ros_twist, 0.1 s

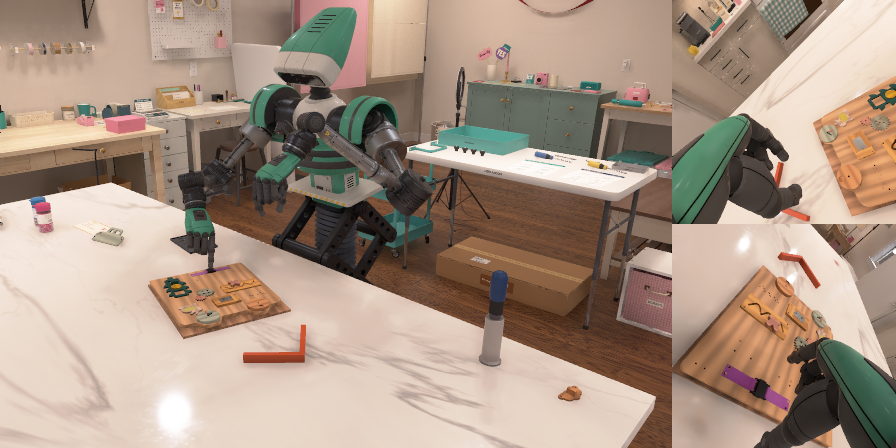R 518 5 60, 9 -2 -100, 36 93 1, 72, tips 15 -12 123, 16 105 124, 6 43 74, -10 41 66, -21 39 59. L 532 303 275, 1 0 -100, -99 16 0, 18, tips 15 -23 125, 15 -69 126, 6 -43 74, -10 -40 66, -21 -39 60. Base. Camera 1406 1309 713, -70 -63 -34, -68 74 2

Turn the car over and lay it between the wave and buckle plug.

right_twist: {linear: {x: 0.129, y: -0.154, z: 0.041}, angular: {x: -0.27, y: 0.09, z: -0.72}}
right_gripper: {position: 0.072}
right_thumb: {thumb_x: 0.000, thumb_y: 0.000, thumb_z: 0.000}
right_index: {index_x: 0.000, index_y: 0.000, index_z: 0.000}
right_middle: {middle_x: 0.000, middle_y: 0.000, middle_z: 0.000}
right_ring: {ring_x: 0.000, ring_y: 0.000, ring_z: 0.000}
right_little: {little_x: 0.000, little_y: 0.000, little_z: 0.000}
left_twist: {linear: {x: 0.000, y: 0.000, z: 0.000}, angular: {x: 0.00, y: 0.00, z: 0.00}}
left_gripper: {position: 0.018}
left_thumb: {thumb_x: 0.000, thumb_y: 0.000, thumb_z: 0.000}
left_index: {index_x: 0.000, index_y: 0.000, index_z: 0.000}
left_middle: {middle_x: 0.000, middle_y: 0.000, middle_z: 0.000}
left_ring: {ring_x: 0.000, ring_y: 0.000, ring_z: 0.000}
left_little: {little_x: 0.000, little_y: 0.000, little_z: 0.000}
cmd_vel: {linear: {x: 0.000, y: 0.000}, angular: {z: 0.00}}
